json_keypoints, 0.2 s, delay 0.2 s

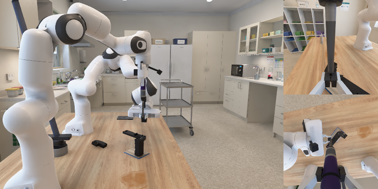R 487 41 395, -1 -1 -100, -17 -98 1, 30. L 487 50 192, -17 -98 -13, -99 17 1, 3. Camera 425 -1118 524, 5 99 -16, 100 -5 0
{"right": {"points": [488.1, 41.3, 515.3, 491.7, 65.2, 395.1, 483.0, 16.0, 395.5]}, "left": {"points": [507.8, 167.0, 207.6, 476.2, 51.7, 192.4, 498.7, 47.8, 192.2]}}

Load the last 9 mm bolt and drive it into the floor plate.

{"right": {"points": [487.3, 40.6, 512.8, 489.1, 50.6, 392.8, 485.5, 30.5, 392.8]}, "left": {"points": [508.7, 166.9, 211.0, 475.6, 51.7, 197.1, 500.6, 47.3, 197.0]}}
